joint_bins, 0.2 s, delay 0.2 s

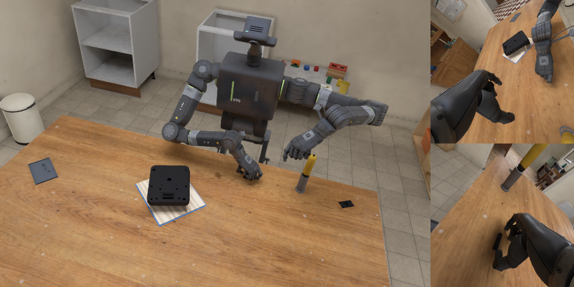R joints 42 17 -72 116 42 -71 3, 281 96 19, 0 0 -100, 16 99 0, 33, tips 15 14 108, 15 80 110, 6 44 74, -10 40 66, -21 39 59. L joints 101 80 -78 119 113 -70 -19, 381 270 287, 1 -1 -100, -50 86 -2, 52, tips 15 -1 124, 15 -92 125, 7 -44 74, -10 -40 66, -21 -39 59. Torso joints 264. Base. Camera 1382 169 1126, -75 -17 -65, -28 96 7

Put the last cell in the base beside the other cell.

127 129 127 126 127 130 127 89 128 128 128 128 128 128 128 128 128 128 128 128 128 128 128 128 128 128 128 128 128 128 139 128 128 128 128 128 128 128 128 128 128 128 128 128 128 128 128 128 128 128
